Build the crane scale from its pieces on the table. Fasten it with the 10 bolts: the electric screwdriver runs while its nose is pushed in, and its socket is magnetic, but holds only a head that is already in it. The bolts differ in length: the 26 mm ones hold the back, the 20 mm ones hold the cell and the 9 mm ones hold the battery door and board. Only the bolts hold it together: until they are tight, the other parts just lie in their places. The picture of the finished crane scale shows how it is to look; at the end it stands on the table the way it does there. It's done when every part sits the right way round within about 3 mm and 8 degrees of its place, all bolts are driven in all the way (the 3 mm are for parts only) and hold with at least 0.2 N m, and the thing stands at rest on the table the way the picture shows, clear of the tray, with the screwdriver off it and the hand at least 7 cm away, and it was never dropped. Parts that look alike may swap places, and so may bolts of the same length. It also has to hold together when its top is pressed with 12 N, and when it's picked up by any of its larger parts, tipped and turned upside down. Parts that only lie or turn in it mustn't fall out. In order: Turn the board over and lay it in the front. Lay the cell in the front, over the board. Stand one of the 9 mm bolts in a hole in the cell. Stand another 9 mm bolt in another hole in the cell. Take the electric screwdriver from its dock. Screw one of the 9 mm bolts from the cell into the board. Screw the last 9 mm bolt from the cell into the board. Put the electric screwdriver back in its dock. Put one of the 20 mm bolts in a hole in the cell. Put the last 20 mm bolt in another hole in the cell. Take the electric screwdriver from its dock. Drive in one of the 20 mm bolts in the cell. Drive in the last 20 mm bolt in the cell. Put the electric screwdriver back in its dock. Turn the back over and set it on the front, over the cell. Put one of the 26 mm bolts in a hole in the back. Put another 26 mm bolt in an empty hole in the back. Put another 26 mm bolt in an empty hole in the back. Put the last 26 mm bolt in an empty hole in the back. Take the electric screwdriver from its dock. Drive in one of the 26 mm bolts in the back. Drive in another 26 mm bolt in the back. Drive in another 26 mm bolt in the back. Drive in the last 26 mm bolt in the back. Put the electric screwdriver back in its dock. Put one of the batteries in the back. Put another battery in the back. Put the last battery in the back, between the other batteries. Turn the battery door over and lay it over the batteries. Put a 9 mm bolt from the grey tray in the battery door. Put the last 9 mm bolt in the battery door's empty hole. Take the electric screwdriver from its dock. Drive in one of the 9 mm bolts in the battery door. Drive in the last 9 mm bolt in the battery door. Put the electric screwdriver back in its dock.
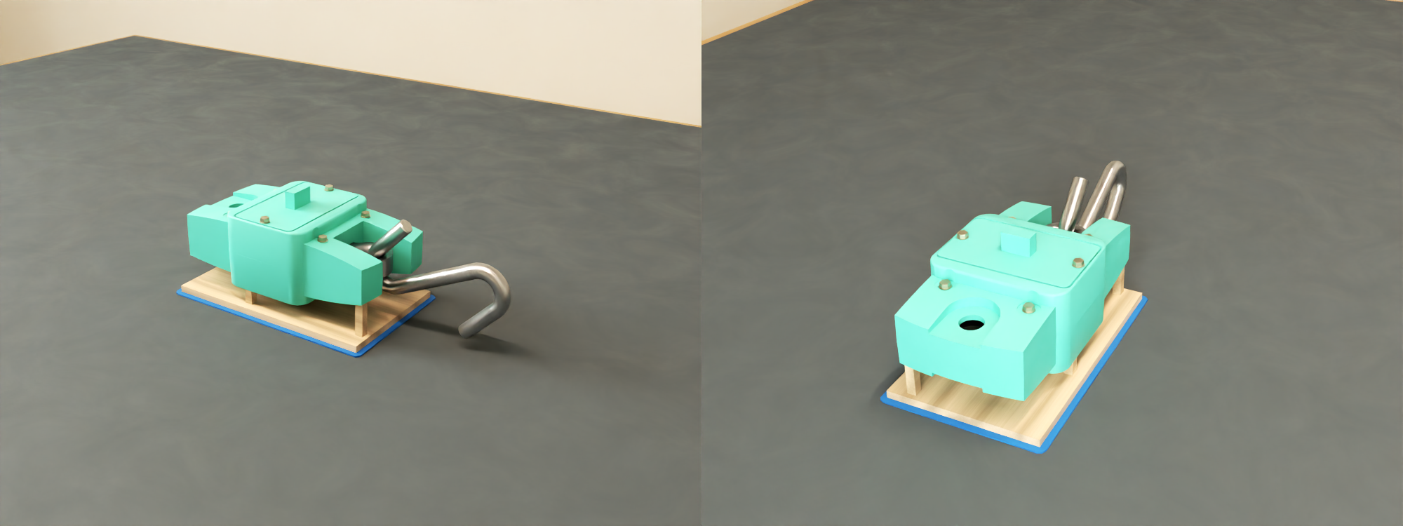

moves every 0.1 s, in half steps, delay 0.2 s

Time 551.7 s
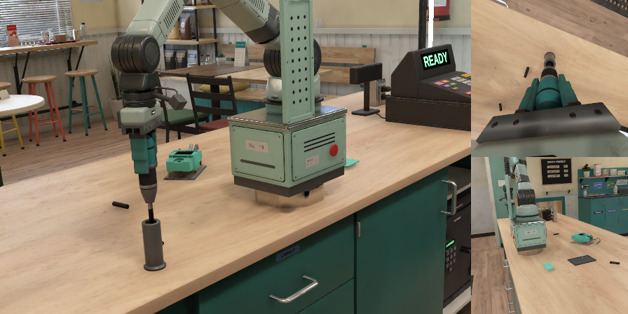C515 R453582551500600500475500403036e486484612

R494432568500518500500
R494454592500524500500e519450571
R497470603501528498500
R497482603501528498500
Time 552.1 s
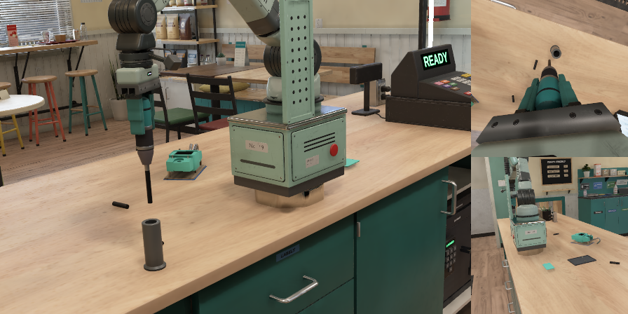C515 R451565562500600500466500406036e491474622

R499486604500530500500
R501490609500530500500
R503492610502528501500
R501496609502528501500
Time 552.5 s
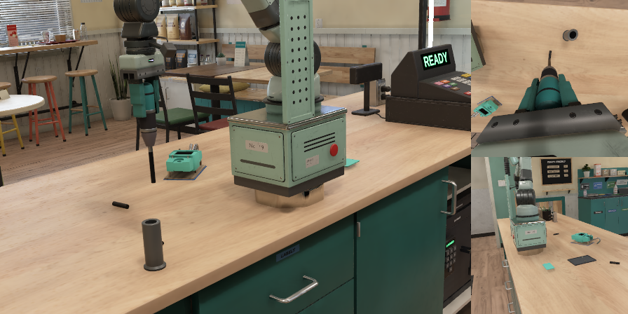C515 R451561584500600500446500416036e497464636

R499498608500530500500
R500500606501530498500
R502500607503528499500
R502500607502528501500
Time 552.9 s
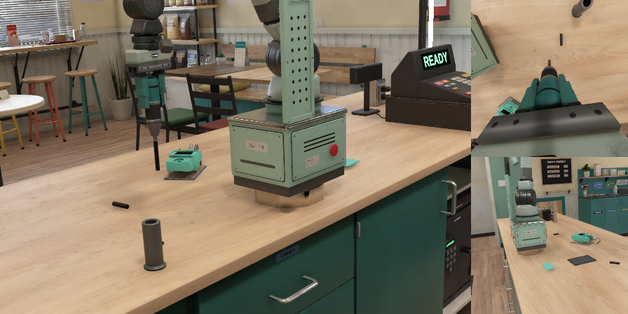C515 R451561608500600500429500429036e505458647

R503502608500530500500
R506502606500528500500
R506502606500528500500
R505504608500530500500
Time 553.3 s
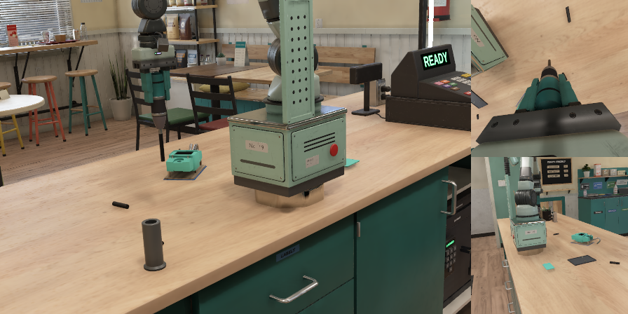C515 R451562631500600500416500446036e512455654

R507506609502528501500
R509506603502528501500
R511506604501530498500
R510504608500530500500
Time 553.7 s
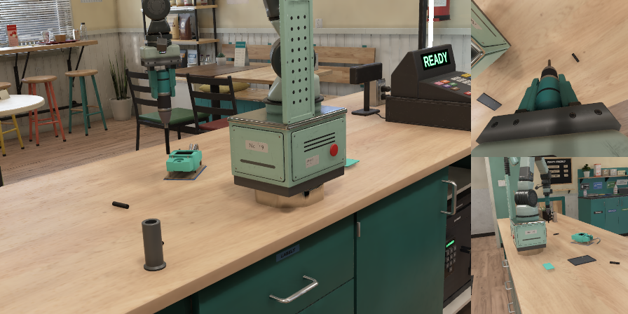C515 R453563655500600500406500466036e516454659

R513504611500530500500
R512504607500528500500
R512508608500530500500
R513512605502530501500
